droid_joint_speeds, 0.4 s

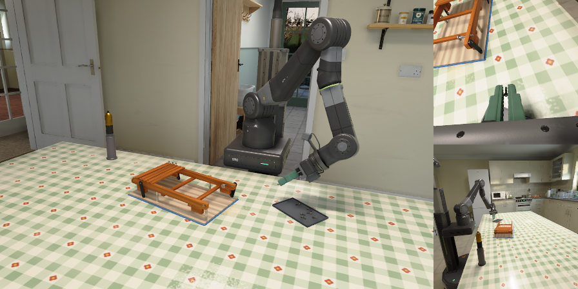R joints -50 55 95 -31 74 -4, 419 169 73, 0 -76 -65, -97 16 -20, 6. Torso joints 432. Base. Camera 1383 274 504, -90 -32 -31, -34 94 3

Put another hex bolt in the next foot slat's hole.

[0.18, -0.18, 0.17, 0.00, -0.11, 0.57, 1.00, 0.000, 0.000, 0.000, 0.000]
